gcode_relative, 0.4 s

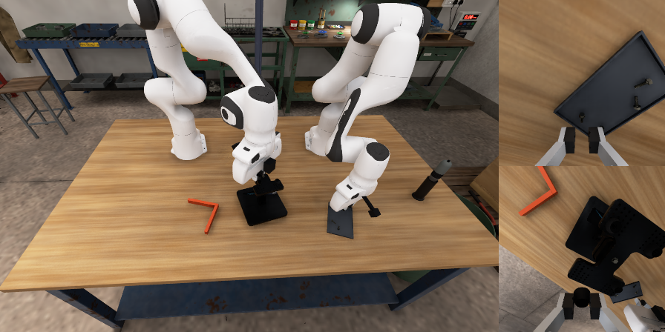R 473 -38 236, 2 1 -100, -72 70 -1, 17. L 477 327 50, 0 0 -100, 43 -91 0, 15. Camera 991 -105 770, -72 5 -69, 6 100 1

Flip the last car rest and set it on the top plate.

T1 G91 G1 X-0.9 Y0.6 Z-11.3 A0.0 B0.0 C0.0 S13.4
T2 G91 G1 X-0.1 Y0.1 Z0.0
